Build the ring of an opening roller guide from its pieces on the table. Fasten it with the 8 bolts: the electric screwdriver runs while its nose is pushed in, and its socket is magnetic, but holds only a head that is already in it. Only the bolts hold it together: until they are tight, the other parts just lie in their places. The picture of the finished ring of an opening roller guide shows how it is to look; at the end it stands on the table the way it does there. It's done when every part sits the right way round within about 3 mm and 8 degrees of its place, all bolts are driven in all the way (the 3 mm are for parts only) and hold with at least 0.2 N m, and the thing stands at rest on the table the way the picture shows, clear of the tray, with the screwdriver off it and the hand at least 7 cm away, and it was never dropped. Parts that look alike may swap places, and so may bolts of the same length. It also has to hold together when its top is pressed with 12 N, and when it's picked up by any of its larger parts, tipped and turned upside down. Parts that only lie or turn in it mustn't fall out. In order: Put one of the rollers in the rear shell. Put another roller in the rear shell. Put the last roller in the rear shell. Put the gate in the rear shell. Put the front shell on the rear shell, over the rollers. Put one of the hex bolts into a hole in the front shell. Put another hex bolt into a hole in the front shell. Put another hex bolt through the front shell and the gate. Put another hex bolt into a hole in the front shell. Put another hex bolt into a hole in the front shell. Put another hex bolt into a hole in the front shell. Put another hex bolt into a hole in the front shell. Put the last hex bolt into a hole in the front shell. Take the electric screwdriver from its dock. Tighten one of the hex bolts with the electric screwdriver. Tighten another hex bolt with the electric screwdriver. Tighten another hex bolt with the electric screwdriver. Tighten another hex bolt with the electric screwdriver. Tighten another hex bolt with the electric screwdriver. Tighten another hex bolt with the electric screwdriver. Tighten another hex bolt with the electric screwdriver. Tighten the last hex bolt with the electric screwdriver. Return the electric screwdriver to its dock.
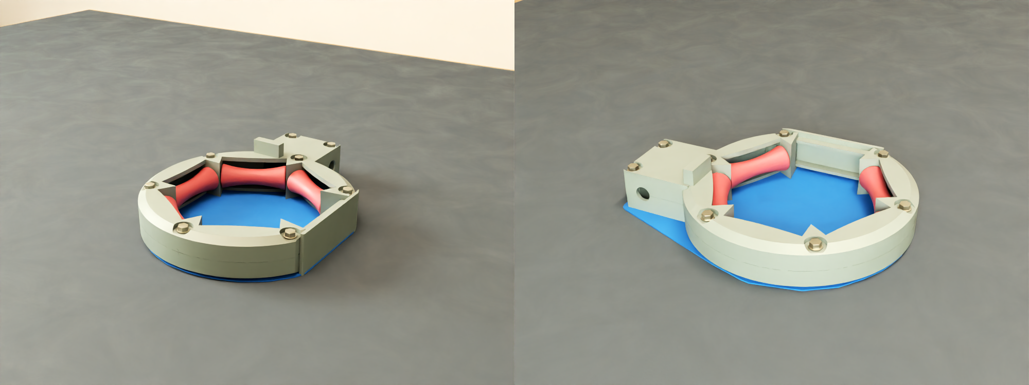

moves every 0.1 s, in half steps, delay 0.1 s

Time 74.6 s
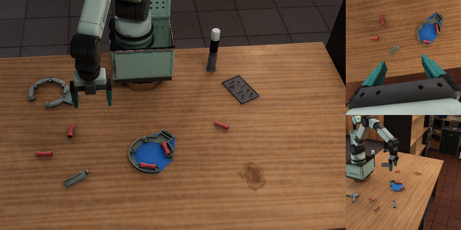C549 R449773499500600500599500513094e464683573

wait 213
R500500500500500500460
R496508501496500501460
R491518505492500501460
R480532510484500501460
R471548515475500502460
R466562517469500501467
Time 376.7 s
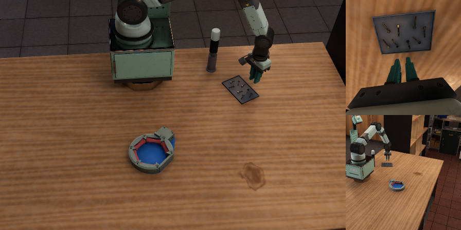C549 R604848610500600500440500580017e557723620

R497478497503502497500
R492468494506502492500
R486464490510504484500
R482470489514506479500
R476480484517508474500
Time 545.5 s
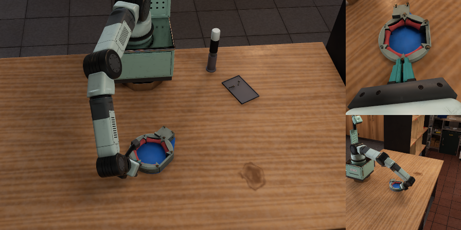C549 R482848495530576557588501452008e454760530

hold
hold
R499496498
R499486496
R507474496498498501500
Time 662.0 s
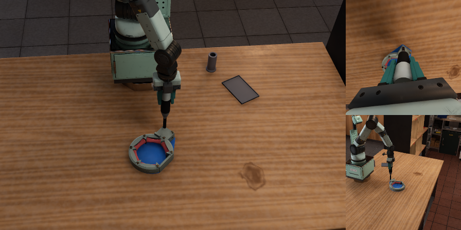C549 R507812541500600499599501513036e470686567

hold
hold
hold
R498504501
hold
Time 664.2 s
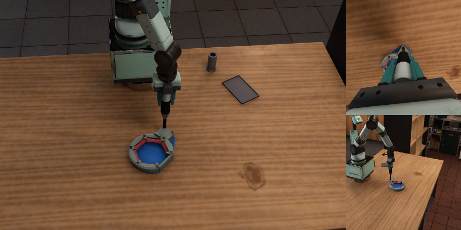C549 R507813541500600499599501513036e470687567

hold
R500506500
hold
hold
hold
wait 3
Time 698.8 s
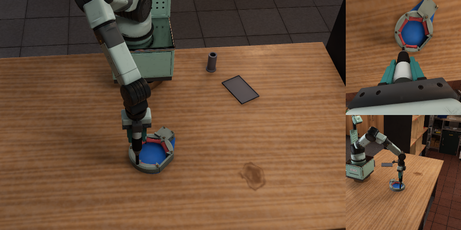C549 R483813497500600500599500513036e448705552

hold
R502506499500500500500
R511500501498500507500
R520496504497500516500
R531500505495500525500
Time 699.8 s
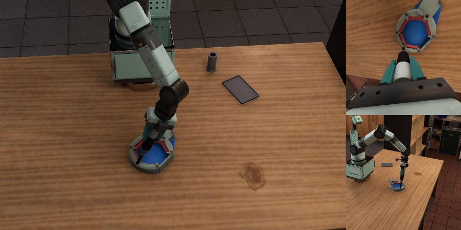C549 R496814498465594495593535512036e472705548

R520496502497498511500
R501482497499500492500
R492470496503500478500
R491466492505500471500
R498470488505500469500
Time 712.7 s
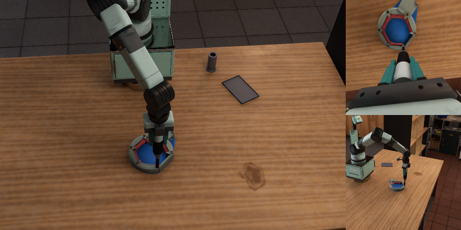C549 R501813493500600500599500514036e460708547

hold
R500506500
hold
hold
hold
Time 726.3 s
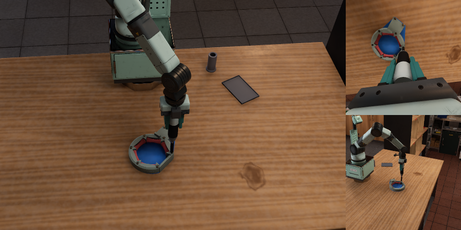C549 R514810510500600499599500514036e467699552

hold
hold
hold
hold
hold
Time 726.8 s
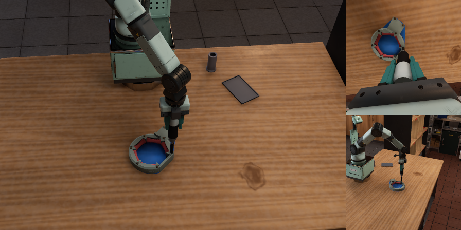C549 R514811510500600499599500513036e467700552

hold
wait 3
R500504500
R500506500
R500506500
R500506500
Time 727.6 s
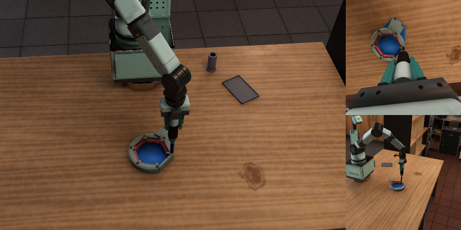C549 R514811510500600499599500514036e467700552

R498506501499500498500
R497506503497500497500
R495504504496500495500
R495504504496500495500
R495504504496500495500
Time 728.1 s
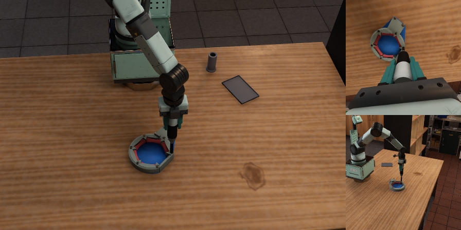C549 R513811510502600498599498514036e466699553

R495504504496500495500
R493504504496500495500
R495506506496500495500
R495506506496500495500
R495504504496500495500
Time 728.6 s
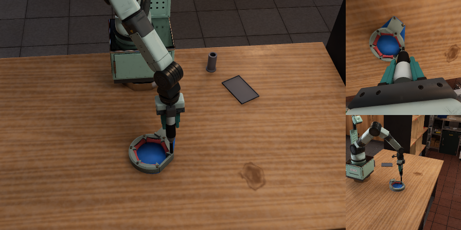C549 R512812512507600494599494514036e464698555

R497506503
hold
hold
hold
hold
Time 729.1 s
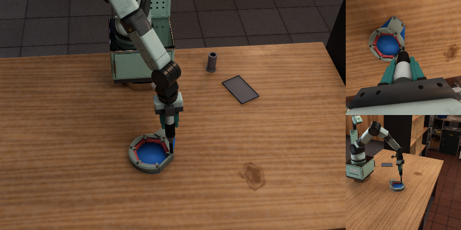C549 R511812512508599493599493514036e463697555

hold
R500506500
hold
R500506500
hold
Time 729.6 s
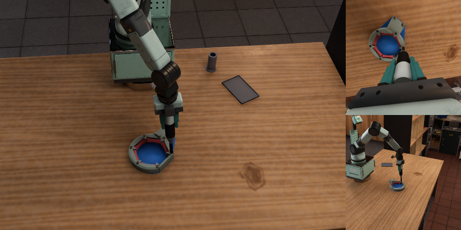C549 R511812512508599493599493514036e463697555

hold
R501504502
hold
hold
R500506500
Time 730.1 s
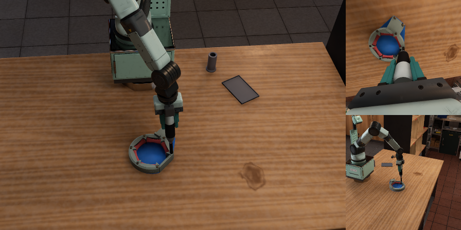C549 R511812512508599493599493514036e463697555

hold
hold
R501504502
hold
R499506503
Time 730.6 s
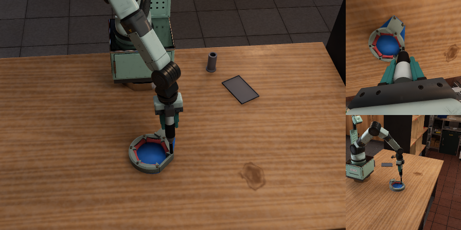C549 R511813512508599493599493515036e463697555

hold
hold
hold
R501506502
hold
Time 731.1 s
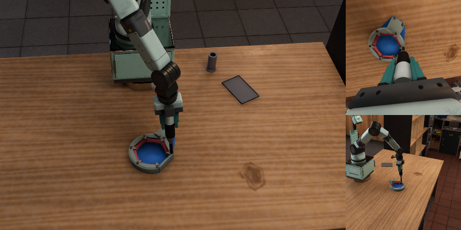C549 R511813512508599493599493514036e463697555

hold
hold
R501506502
hold
hold
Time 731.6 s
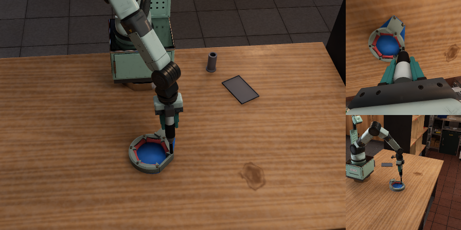C549 R511813512508599493599493514036e463697555

hold
R501508502
hold
hold
hold
hold
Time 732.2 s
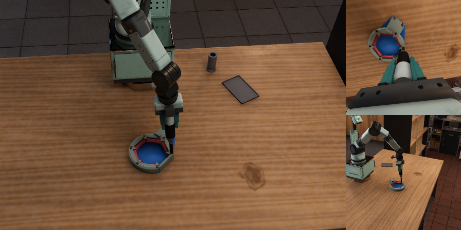C549 R511813512508599493599493514036e464697555

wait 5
R501504496504500501500
R502498487511500501500
R493496483515500493500
R473500488510500480500
R458504492507500468500e391538499
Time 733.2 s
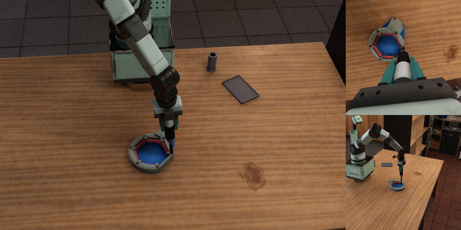C549 R510812509511599500598489514036e460700552

R454508494505500463500
R455510496505500463500
R458510494506500467500
R472504496503500478500
R491490499501500496500
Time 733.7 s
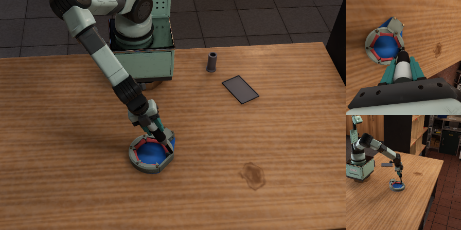C549 R499815508542591505590457512036e430714554

R506476506498500513500
R516466516497500524500
R520466529496500528500
R522472543495500531500
R520482550495500531500
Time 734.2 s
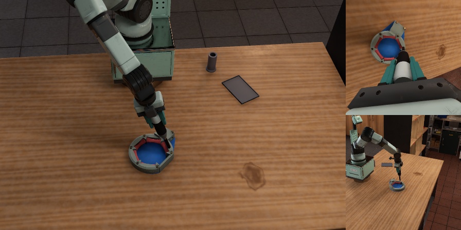C549 R501808512526597503596474513036e439704557

R523488553495500531500
R522494550496500527500
R516500543498500521500
R508504533499500515500
R504506518
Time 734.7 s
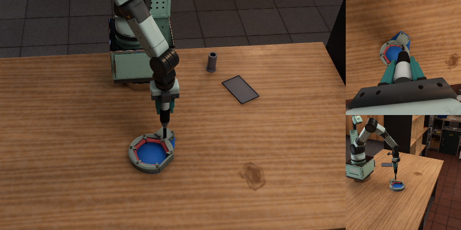C549 R507807525501600499599499514036e461690563

R502506506
hold
hold
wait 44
R498500501
R498504501
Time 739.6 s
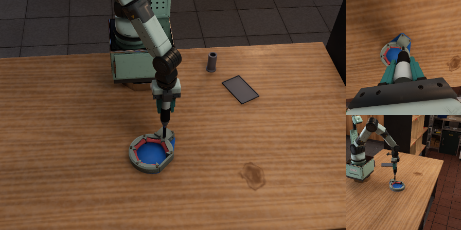C549 R507808527500600499599500514036e464690563

R500506500
R500504500
R500504500
R501504502
R501506502
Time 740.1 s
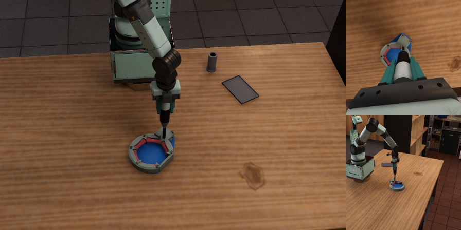C549 R507810527500600499599500514036e465690562

R501506502
R500502500e494506494
hold
hold
hold
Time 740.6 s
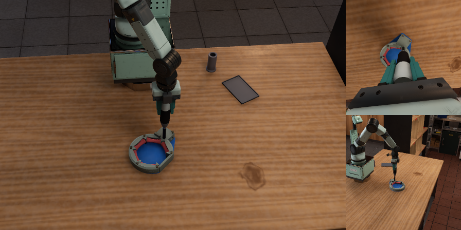C549 R507811527500600499599500514036e464691561

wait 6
R500504500
hold
R500506500
hold
hold
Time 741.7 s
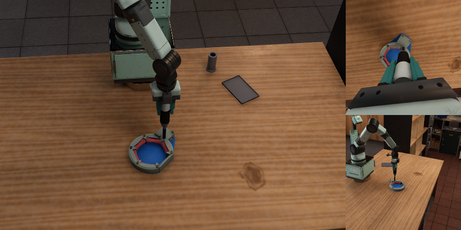C549 R507811527500600499599500514036e464691561

R500504500
hold
R500506500
hold
hold
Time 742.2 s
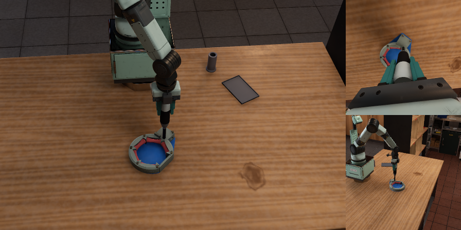C549 R507811527500600499599500514036e464691561

hold
hold
hold
hold
R499504498
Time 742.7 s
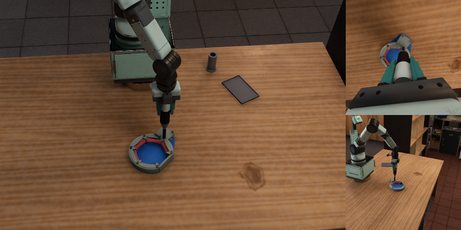C549 R507812527500600499599500514036e464692561

hold
R500506500
hold
hold
hold
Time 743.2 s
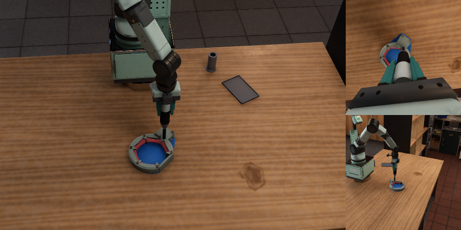C549 R507812527500600499599500514036e464692561

R500506500
hold
hold
hold
hold
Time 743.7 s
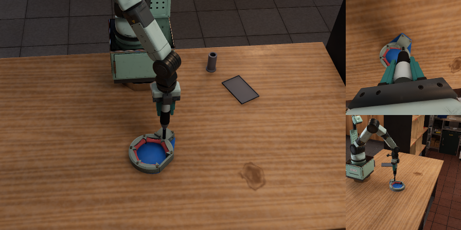C549 R507812527500600499599500514036e464692560

hold
hold
R500506500
hold
hold
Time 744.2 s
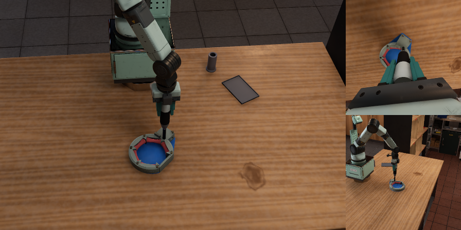C549 R507812527500600499599500514036e464692560

hold
hold
hold
hold
R500504500
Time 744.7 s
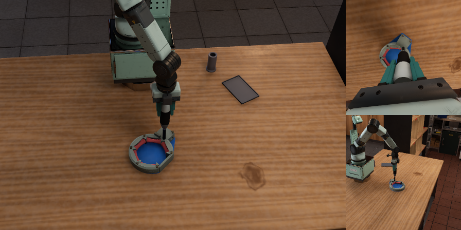C549 R507813527500600499599500514036e464692560

hold
R500504500
hold
R500504500
R500506500
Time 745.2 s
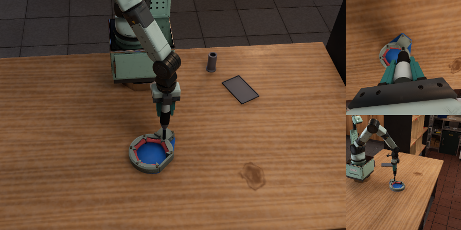C549 R507813527500600499599500514036e464692560

hold
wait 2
R501506502
hold
hold
R498504501
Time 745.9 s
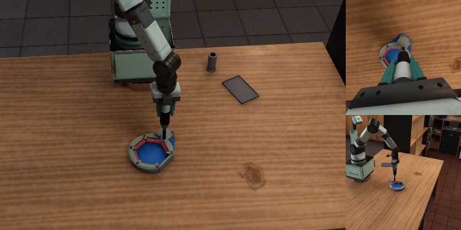C549 R507813527500600498599500514036e465692560

hold
R498506501
R500508500
hold
hold
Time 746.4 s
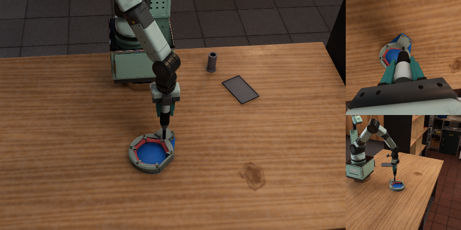C549 R507813527500600499599500514036e464692560

hold
hold
hold
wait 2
R503504501501500502500
R513500502499500511500
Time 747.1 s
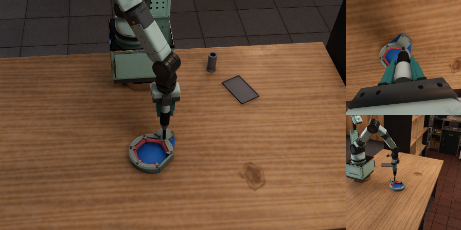C549 R507813527500600499599500514036e465692560

R526498502498500520500
R537500505496500528500
R544506505496500533500
R546508506494500535500
R544510507494500535500
